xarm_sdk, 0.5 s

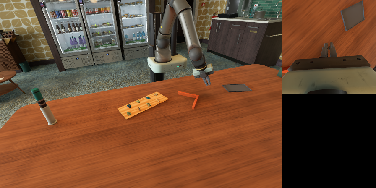R 522 130 73, 9 46 -89, 53 73 43, 6. Base. Camera 1220 -443 522, -84 15 -53, 22 97 -8
arm.set_servo_cartesian([522.3, 130.2, 72.8, 154.1, -10.0, 148.8])
arm.set_gripper_position(47)
base.move(0.0, 0.0, 0.0)

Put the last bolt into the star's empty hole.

arm.set_servo_cartesian([499.2, 16.0, 71.9, 149.9, -26.7, 120.7])
arm.set_gripper_position(27)
base.move(0.0, -0.1, 0.0)
